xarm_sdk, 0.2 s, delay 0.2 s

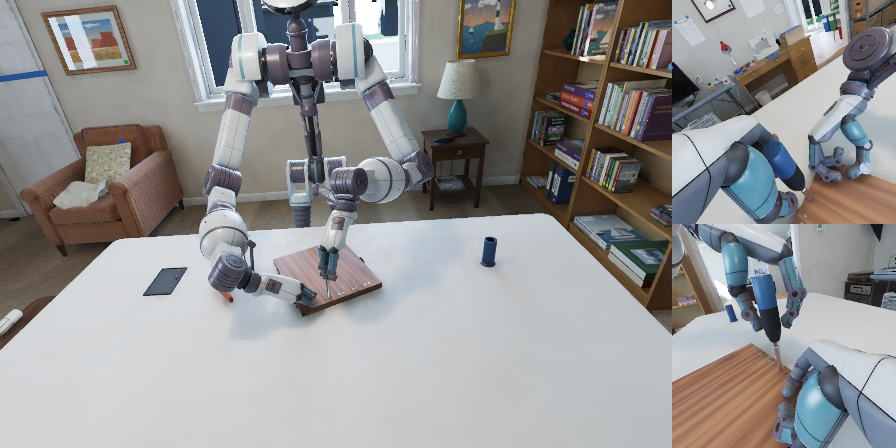R 672 6 27, -56 32 -77, 50 87 0, 0, tips 24 44 133, 27 73 135, 9 55 93. L 688 102 133, -3 -11 -99, -98 17 1, 32, tips 22 -32 153, 33 -84 155, 9 -83 154. Base. Camera 1546 199 760, -87 -7 -49, -4 100 -9
right.set_servo_cartesian([671.7, 5.9, 26.8, -179.8, -39.9, 150.0])
right.set_gripper_position(0)
right.move_thumb(24.3, 44.1, 132.9)
right.move_index(27.2, 72.6, 135.0)
right.move_middle(8.8, 54.5, 93.2)
left.set_servo_cartesian([687.8, 101.7, 133.1, 179.3, -6.3, -100.0])
left.set_gripper_position(226)
left.move_thumb(21.7, -31.6, 153.5)
left.move_index(33.2, -84.0, 154.8)
left.move_middle(9.3, -83.3, 154.3)
base.move(0.0, 0.0, 0.0)

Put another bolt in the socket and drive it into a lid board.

right.set_servo_cartesian([671.7, 5.8, 26.7, -179.8, -39.9, 150.0])
right.move_thumb(24.4, 43.9, 132.8)
right.move_index(27.2, 72.7, 134.9)
right.move_middle(8.8, 54.6, 92.5)
left.set_servo_cartesian([685.3, 93.3, 133.4, 179.7, -3.0, -100.0])
left.move_thumb(21.8, -31.7, 153.5)
left.move_index(33.4, -84.4, 154.5)
left.move_middle(9.3, -83.4, 154.3)
